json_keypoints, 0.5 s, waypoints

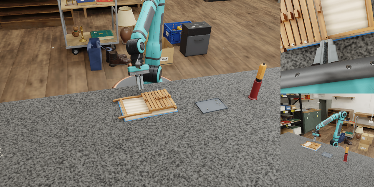R 398 -307 60, 43 -12 -89, -27 -96 0, 6. Base. Camera 1377 -929 855, -69 43 -58, 53 85 0
{"arm": {"points": [345.9, -292.4, 167.5, 401.3, -294.6, 60.3, 394.3, -319.6, 60.3]}, "base": [0.0, 0.0, 0.000]}

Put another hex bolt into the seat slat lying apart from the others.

{"arm": {"points": [349.2, -292.5, 160.3, 404.0, -298.3, 53.2, 398.5, -317.5, 53.3]}}
